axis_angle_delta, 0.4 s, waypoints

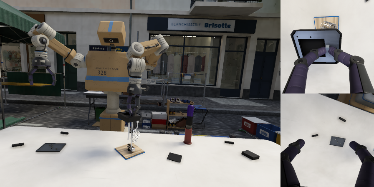R 350 -341 329, 0 0 -100, -25 97 0, 98, tips 0 -57 146, 0 57 147. L 470 200 211, -2 -6 -100, 77 63 -5, 1, tips 0 10 145, 0 -8 146. Base. Camera 1158 259 409, -99 -3 -14, -4 100 4

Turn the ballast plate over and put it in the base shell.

right position: 0.0 0.0 0.0; gripper: 9.8; index: 0.0 0.0 0.0
left position: 0.0 0.0 -0.1; gripper: 1.3; thumb: 0.0 0.7 0.1; index: 0.0 -0.8 0.0
